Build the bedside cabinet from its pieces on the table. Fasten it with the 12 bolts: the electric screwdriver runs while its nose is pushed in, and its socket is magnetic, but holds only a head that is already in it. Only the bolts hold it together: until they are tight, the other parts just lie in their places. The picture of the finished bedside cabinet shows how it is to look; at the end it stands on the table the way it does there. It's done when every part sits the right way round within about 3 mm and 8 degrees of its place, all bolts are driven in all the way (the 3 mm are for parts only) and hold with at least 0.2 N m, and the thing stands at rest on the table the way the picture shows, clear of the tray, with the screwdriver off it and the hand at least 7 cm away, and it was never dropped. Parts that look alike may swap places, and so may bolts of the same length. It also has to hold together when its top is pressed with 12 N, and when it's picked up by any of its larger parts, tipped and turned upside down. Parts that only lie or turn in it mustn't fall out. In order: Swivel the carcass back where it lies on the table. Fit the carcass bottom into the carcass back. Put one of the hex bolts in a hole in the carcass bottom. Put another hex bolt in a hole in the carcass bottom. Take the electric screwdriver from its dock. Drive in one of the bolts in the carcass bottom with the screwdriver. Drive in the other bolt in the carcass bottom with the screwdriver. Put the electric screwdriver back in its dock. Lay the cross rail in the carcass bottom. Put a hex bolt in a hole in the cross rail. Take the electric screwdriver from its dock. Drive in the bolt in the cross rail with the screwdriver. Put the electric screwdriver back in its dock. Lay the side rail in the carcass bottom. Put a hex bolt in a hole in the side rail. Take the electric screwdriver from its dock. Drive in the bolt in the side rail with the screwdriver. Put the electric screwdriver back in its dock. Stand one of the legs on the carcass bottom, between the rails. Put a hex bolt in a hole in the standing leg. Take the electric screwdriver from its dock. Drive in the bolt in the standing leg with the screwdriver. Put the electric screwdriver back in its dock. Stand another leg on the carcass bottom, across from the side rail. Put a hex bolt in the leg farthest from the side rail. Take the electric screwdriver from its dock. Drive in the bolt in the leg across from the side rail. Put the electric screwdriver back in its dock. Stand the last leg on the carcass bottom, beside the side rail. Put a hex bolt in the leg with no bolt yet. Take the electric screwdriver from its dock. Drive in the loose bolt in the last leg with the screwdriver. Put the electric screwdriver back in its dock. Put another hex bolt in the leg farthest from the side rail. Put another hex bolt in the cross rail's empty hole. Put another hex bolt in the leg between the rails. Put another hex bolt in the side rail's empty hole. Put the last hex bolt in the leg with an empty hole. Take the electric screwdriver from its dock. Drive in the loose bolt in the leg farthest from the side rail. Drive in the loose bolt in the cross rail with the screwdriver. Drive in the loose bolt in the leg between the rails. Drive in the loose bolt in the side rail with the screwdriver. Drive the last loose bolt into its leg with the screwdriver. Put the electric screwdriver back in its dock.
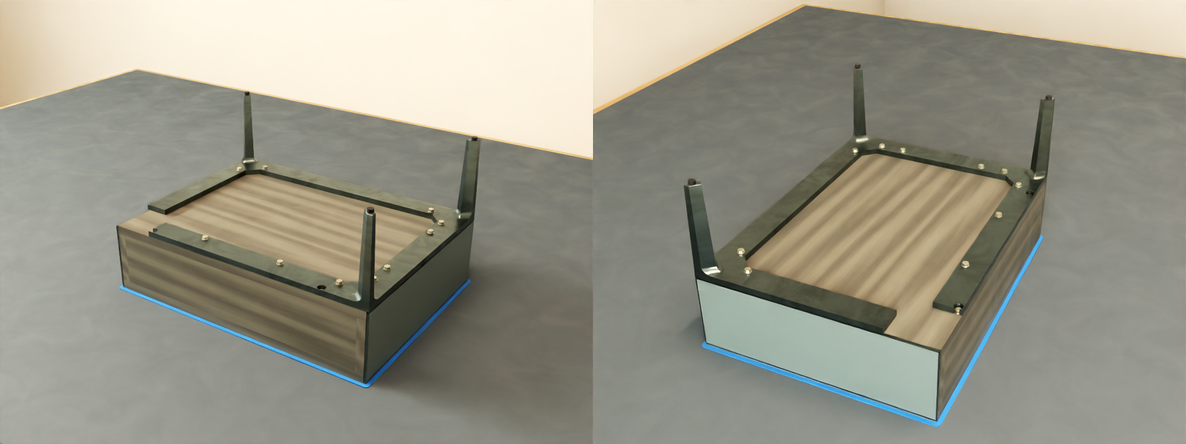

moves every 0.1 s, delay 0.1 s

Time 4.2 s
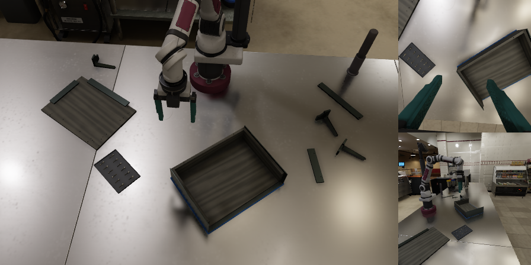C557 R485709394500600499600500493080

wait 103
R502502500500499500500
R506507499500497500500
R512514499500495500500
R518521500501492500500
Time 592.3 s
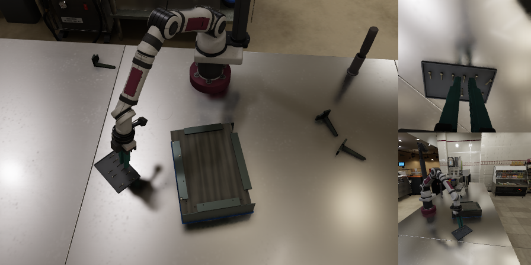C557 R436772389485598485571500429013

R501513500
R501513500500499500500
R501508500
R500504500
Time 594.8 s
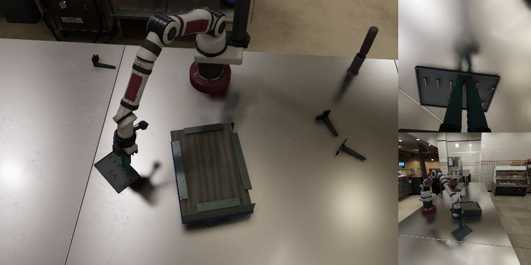C557 R436778389485598485572500431006

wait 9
R500498500
R500495500
R502489499500501499500
R504483498500502498500
R507477496500505496500
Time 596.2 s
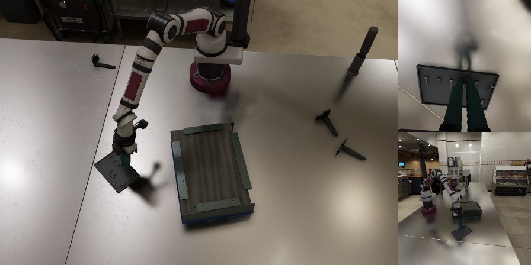C557 R436775389485598485571500430006

R511475495500508493500
R516474493501510490500
R521476491501512488500
R524478488500513487500
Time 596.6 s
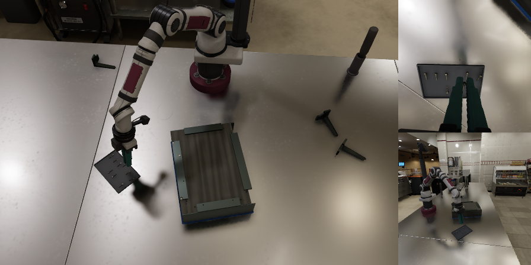C557 R442764387494599487562493422006

R526481487500514486500
R526484487500514485500
R526486487500513485500
R526489486500512485500
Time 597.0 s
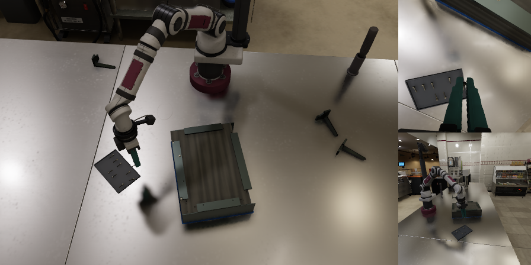C557 R451757382508599486545484412006

R528491485500512484500
R529492485500512484500
R530493485500512484500
R530493484501511483500
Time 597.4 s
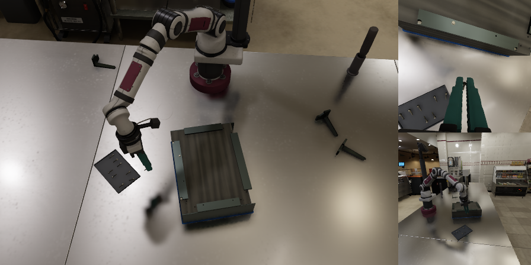C557 R464752376529594483522477405006

R530492483501511483500
R529492482500511483500
R528492482500510483500
R528492481500509482500
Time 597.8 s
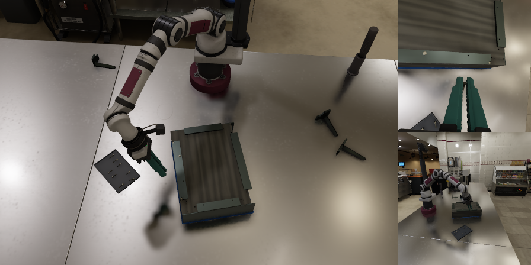C557 R477749369547586479501475403006

R528492480500509481500
R527493480500508481500
R525493480501508481500
R525494481501507481500
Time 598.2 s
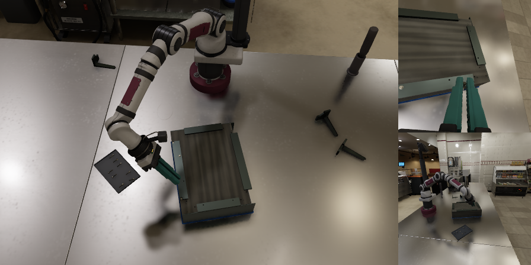C557 R488745361565571473484478404006

R525497482500507481500
R524499483500506481500
R522501483500505481500
R519505484500504482500
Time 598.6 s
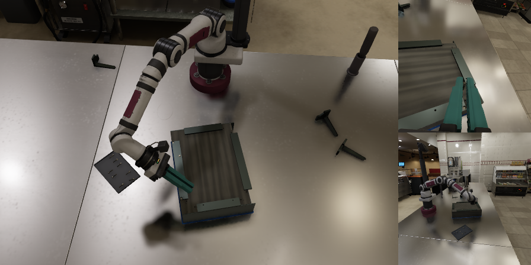C557 R497744354577555468472485405006

R516511487500504484500
R512514491500504488500
R508514495500503492500
R505513498500501496500
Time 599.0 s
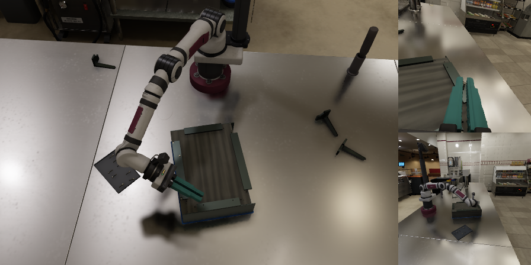C557 R504747349586537465465492407006

R502510500500500498500
hold
R500502500
R500501500
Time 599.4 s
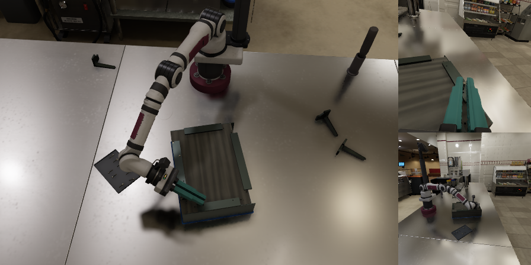C557 R505751348587533464464494407006

hold
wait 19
R500501500
R501503499
R500504499
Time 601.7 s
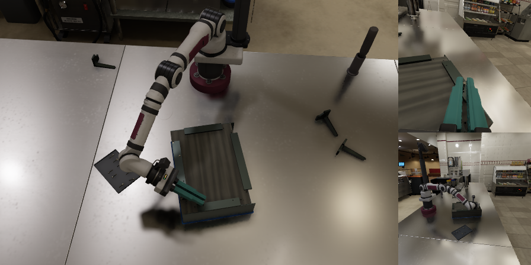C557 R505752348587534464464494407006

R500505499
R499504499
R500503500
R500502500
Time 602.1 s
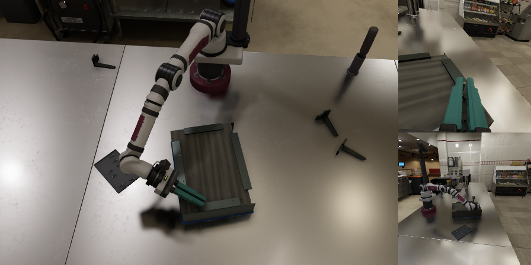C557 R505753348587534464464494407006

R500502500
hold
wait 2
R501500499
R501502499
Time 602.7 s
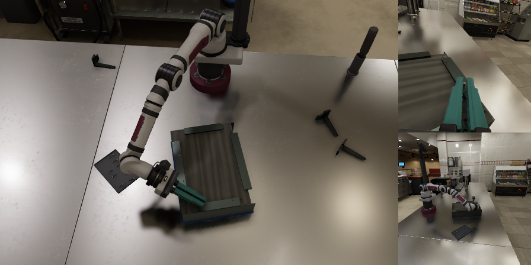C557 R505754348587534464464494407006

R501503500
R501504500
R500504500
R500503500
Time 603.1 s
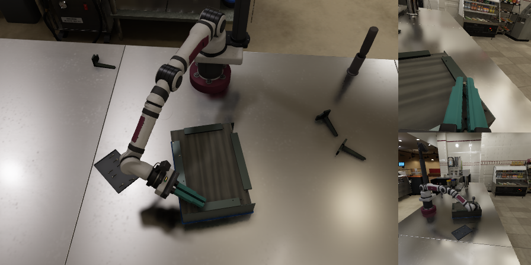C557 R505755348587534464464494407006

hold
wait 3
R500502500501500501514
R500502500501500501507
hold
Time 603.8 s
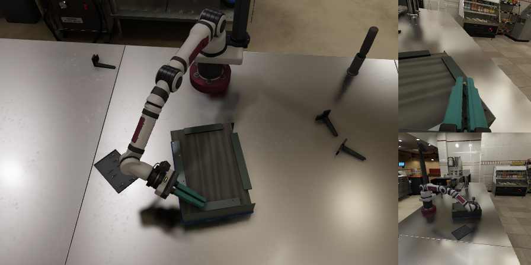C557 R505755348587533464464494407006

hold
hold
hold
hold
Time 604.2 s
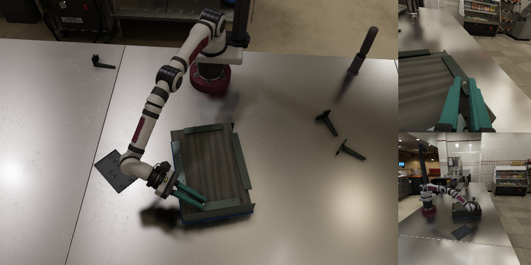C557 R505756348587534464464494407013

hold
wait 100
R500497500
R500493500
R502488500
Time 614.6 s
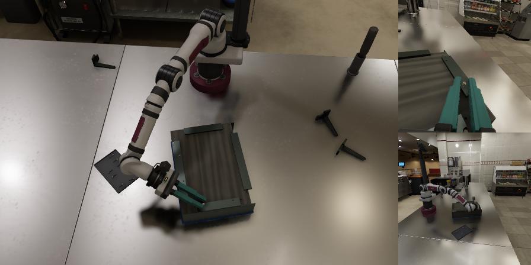C557 R505754348587534464464494407013

R505482501500499501500
R514476503500496502500
R523472505500494503500
R531470508500491505500
